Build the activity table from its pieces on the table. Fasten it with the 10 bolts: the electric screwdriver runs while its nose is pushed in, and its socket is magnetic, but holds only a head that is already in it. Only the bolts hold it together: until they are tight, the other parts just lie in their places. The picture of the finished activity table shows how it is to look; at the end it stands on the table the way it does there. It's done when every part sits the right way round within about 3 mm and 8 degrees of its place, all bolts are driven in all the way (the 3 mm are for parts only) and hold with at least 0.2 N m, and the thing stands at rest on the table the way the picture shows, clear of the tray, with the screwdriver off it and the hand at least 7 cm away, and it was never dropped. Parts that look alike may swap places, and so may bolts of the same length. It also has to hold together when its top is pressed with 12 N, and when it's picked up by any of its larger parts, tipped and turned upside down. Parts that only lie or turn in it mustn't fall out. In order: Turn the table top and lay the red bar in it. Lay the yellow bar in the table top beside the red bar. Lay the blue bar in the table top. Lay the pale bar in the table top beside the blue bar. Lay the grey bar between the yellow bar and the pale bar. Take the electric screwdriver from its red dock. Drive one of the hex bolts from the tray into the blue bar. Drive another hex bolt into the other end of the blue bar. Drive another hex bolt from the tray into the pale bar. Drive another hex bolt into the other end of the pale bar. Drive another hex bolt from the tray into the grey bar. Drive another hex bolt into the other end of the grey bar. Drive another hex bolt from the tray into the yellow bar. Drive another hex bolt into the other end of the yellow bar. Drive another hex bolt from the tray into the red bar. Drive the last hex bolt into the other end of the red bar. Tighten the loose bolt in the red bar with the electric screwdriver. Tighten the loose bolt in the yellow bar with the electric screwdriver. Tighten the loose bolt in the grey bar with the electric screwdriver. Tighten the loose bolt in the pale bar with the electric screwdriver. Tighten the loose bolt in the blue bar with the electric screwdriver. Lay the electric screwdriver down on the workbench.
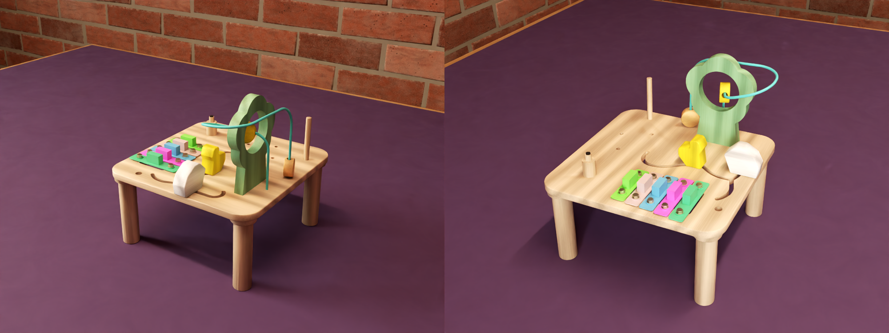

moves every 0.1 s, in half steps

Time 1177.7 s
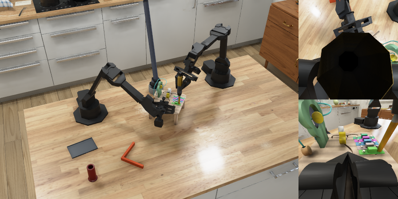C539 R523802617534539586593499463000 L539774612464587467436503576027

hold
L505512503
hold
L507514505
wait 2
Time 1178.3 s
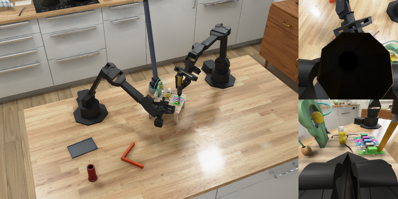C539 R523802617534539586593499463000 L539774612464587467436503577027

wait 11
L505512503
L500502500
L495490495
L492478489
L488468484
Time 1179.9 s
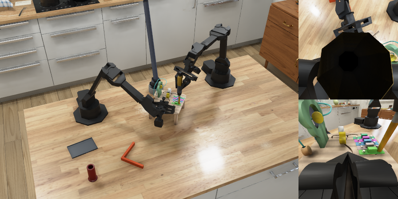C539 R523802617534539586593499463000 L538773612465588468436502577027

L488458482
L490450482
L493440487
L498432492
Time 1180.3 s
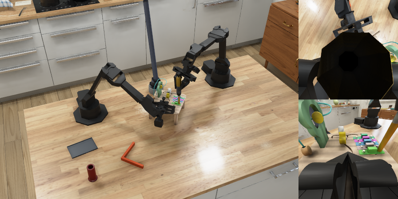C539 R523802617534539586593499463000 L537773610468590472436501577027

L501426496
L502432498
hold
L501446496
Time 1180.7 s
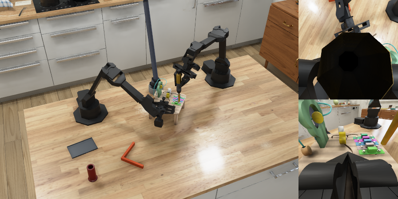C539 R523802617534539586593499463000 L537768610467590471436502577027

hold
hold
hold
hold
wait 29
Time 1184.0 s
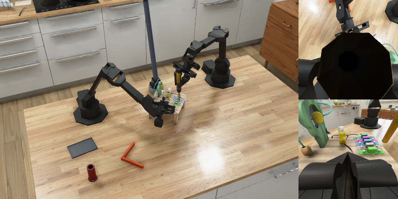C539 R523802617534539586593499463000 L537767610467590471436502577027

hold
hold
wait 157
R499494496496498499500 L502462498
R504470497497500495500 L502454498493498508500
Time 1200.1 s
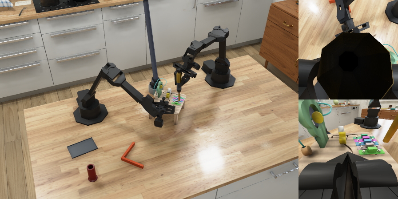C539 R523802617534539586593499463000 L537767610467590471436502577027

R505450497496500493500 L511442502494494511500
R507434496 L524430507497490515500
R503424493493500487500 L544420515503480522500
R496424489488496484500 L568414522506468529500
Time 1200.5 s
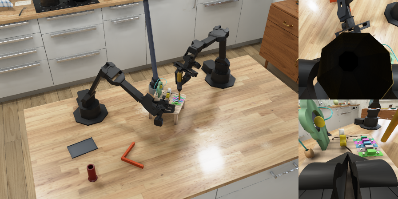C539 R523799617534539586593500464000 L539764611466590472434498575027

R480432482481492479500 L588424529512454536500
R462438473470484476500 L603440533517444543500
R444440465457478470540 L612458536520436547500
R423440457445470464540 L614474537521434549500
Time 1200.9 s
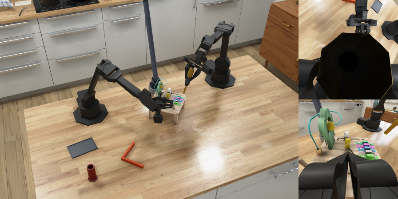C539 R518793615531547583595487472000 L553760615458586473418477552027

R410436450435462463540 L610490536519432549500
R400430443426456460535 L606502537519434549500
R395428438420454462500 L595510533516438546500
R393428439419452464500 L581512528513444540500
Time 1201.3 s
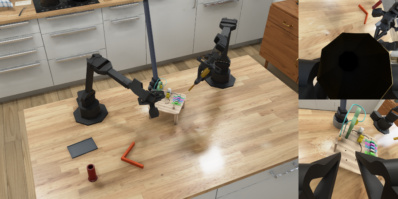C539 R504786607525569568593464503034 L570764621449580467414452516027

R391432437418450470500 L559508520507456531500
R388434436417450475500 L538500515503470522500
R388436434418452480500 L521490510497482515500
R387434432417454485500
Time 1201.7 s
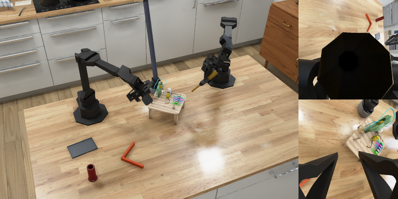C539 R487777597521589539580461545042 L578769623447576462419442496027

R393436431420458490500
R400438433425460495500 L502474500
R414444442434466500500
R429452454445472501500
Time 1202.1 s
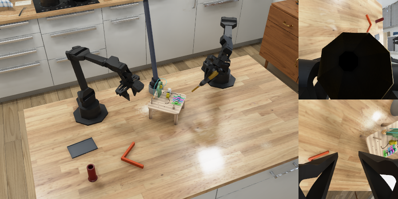C539 R472769587519598506565483574042 L579769624447576462420441495027

R446460468457480501500
R463470479469486500500
hold
hold
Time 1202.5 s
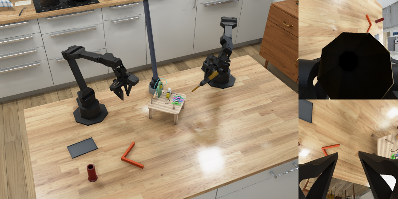C539 R465765582517598490558498581042 L579769624447576462420441495027

R496488501
hold
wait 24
R504488501
R513488501497498495500
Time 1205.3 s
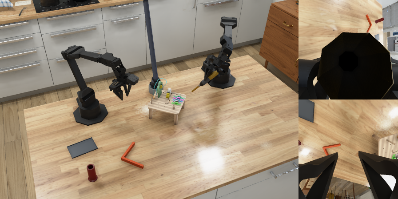C539 R464765582517598489558499581042 L579769624447576462420441495027

R528488506496498491500
R548486514495494487500
R570486524494490483500
R593484534491486477500
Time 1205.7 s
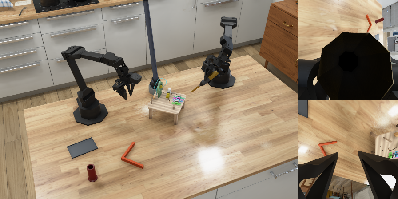C539 R471765584521597488555498583042 L579769624447576462420441495027

R613484542490482473500
R629482548489480470500
R635482551491480467500
R638480555491480465500
